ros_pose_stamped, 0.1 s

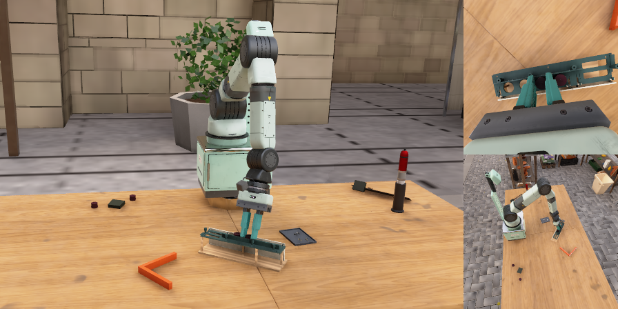R 486 -54 80, 33 -23 -92, -59 -81 -1, 22. Camera 1820 -398 693, -94 20 -26, 20 98 3
pose: {position: {x: 0.4863, y: -0.0541, z: 0.0804}, orientation: {x: 0.931, y: -0.302, z: 0.196, w: 0.059}}
gripper: {position: 0.0224}

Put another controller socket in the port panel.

pose: {position: {x: 0.4863, y: -0.0541, z: 0.0794}, orientation: {x: 0.931, y: -0.302, z: 0.196, w: 0.059}}
gripper: {position: 0.0374}
